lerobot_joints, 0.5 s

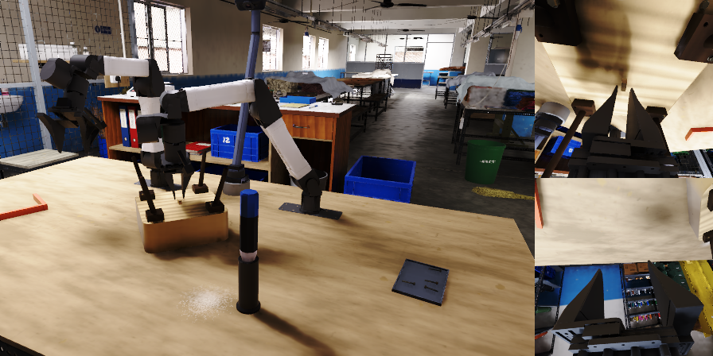R joints -4 -1 88 61 77 -20, 411 -299 974, 53 19 -82, -34 94 1, 74. L joints 47 33 64 83 80 -91, 352 10 866, -14 -11 -98, 67 -74 -1, 20. Camera 1135 604 1220, -88 -37 -30, -39 92 2
{"right_j1.pos": -4.0, "right_j2.pos": -1.3, "right_j3.pos": 88.3, "right_j4.pos": 60.9, "right_j5.pos": 76.7, "right_j6.pos": -19.6, "right_grip.pos": 99, "left_j1.pos": 46.6, "left_j2.pos": 32.8, "left_j3.pos": 64.5, "left_j4.pos": 83.4, "left_j5.pos": 79.8, "left_j6.pos": -91.3, "left_grip.pos": 27}

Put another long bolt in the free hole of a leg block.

{"right_j1.pos": -4.0, "right_j2.pos": -1.3, "right_j3.pos": 88.3, "right_j4.pos": 60.9, "right_j5.pos": 76.7, "right_j6.pos": -19.6, "right_grip.pos": 99, "left_j1.pos": 46.6, "left_j2.pos": 25.2, "left_j3.pos": 62.4, "left_j4.pos": 83.3, "left_j5.pos": 80.2, "left_j6.pos": -91.3, "left_grip.pos": 31}
